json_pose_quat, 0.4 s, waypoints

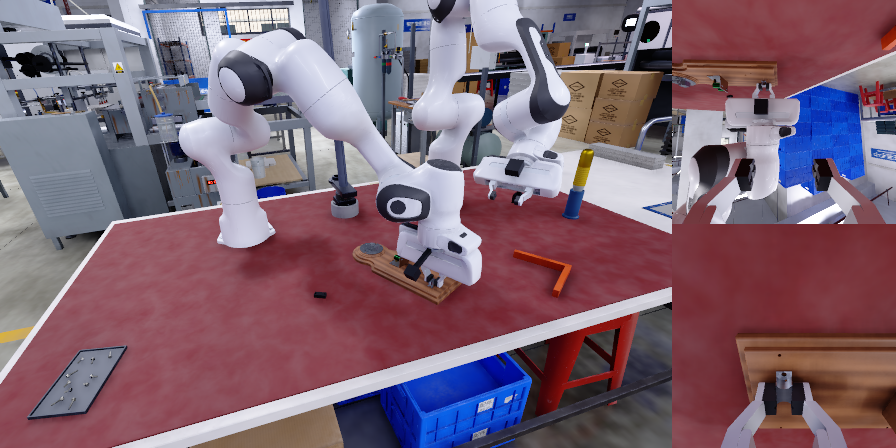R 515 62 31, 0 0 -100, -89 -46 0, 11. L 450 290 180, 41 -71 -57, 87 50 0, 49. Camera 1099 -320 519, -87 22 -44, 28 96 -6
{"right": {"position": [0.515, 0.062, 0.031], "rotation": [0.001, 0.855, -0.519, 0.000], "gripper": 0.011}, "left": {"position": [0.450, 0.290, 0.180], "rotation": [0.401, 0.445, 0.767, -0.231], "gripper": 0.049}}

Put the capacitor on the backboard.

{"right": {"position": [0.514, 0.063, 0.029], "gripper": 0.000}, "left": {"rotation": [0.402, 0.445, 0.766, -0.231]}}
